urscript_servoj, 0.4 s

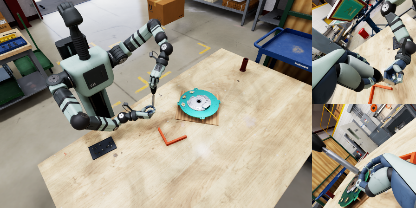R joints 83 8 43 95 -62 30 -12, 474 163 137, -1 99 16, 100 1 0, 0, tips 16 35 90, 16 46 91, 6 37 53, -8 36 46. L joints 148 55 49 103 34 -46 -79, 467 182 293, -1 -22 -98, -42 89 -19, 27, tips 12 -20 104, 20 -59 105, 4 -59 105, -9 -36 47. Torso joints 630. Base. Camera 1116 -308 983, -55 42 -72, 66 75 -7
servoj([1.4425, 0.1323, 0.7584, 1.6584, -1.0903, 0.5196, -0.2144]) # right
rq_move(255) # right
set_thumb([0.016, 0.035, 0.090]) # right
set_index([0.016, 0.046, 0.091]) # right
set_middle([0.006, 0.037, 0.053]) # right
set_ring([-0.008, 0.036, 0.046]) # right
servoj([2.5862, 0.9674, 0.8493, 1.7981, 0.5916, -0.8058, -1.3714]) # left
rq_move(171) # left
set_thumb([0.012, -0.020, 0.104]) # left
set_index([0.020, -0.059, 0.105]) # left
set_middle([0.004, -0.059, 0.105]) # left
set_ring([-0.009, -0.036, 0.047]) # left
set_torso([0.630])
set_base([0.000, 0.000, 0.0000])

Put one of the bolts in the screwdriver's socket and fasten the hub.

servoj([1.4429, 0.1324, 0.7587, 1.6592, -1.0913, 0.5197, -0.2151]) # right
set_thumb([0.016, 0.044, 0.084]) # right
set_index([0.018, 0.036, 0.084]) # right
set_middle([0.005, 0.037, 0.053]) # right
servoj([2.5823, 0.9637, 0.8523, 1.7998, 0.5876, -0.8012, -1.3654]) # left
rq_move(217) # left
set_thumb([0.014, -0.047, 0.094]) # left
set_index([0.019, -0.048, 0.102]) # left
set_middle([0.004, -0.043, 0.098]) # left
set_base([0.000, 0.000, -0.0001])
